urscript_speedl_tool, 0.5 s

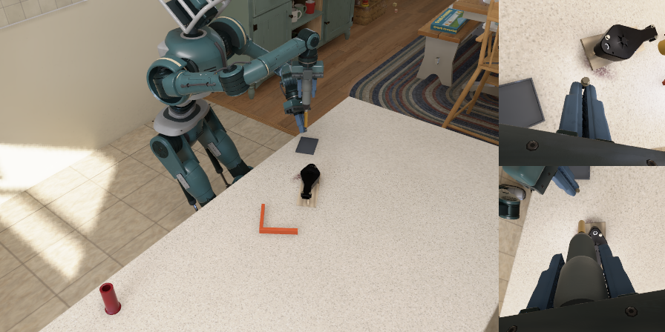R 176 871 1563, 1 100 -1, 100 -1 -6, 38. L 173 1069 1626, 21 72 -66, -70 -36 -62, 3. Base. Camera 1199, -2 61 79, 100 4 0

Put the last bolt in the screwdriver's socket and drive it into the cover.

speedl(in_tool([0.070, -0.003, -0.002, 0.00, -0.01, -0.12]), a=5) # right
rq_move(190) # right
speedl(in_tool([0.013, 0.010, -0.007, 0.04, 0.25, 0.66]), a=5) # left
rq_move(255) # left
set_base([0.000, 0.000, 0.000])
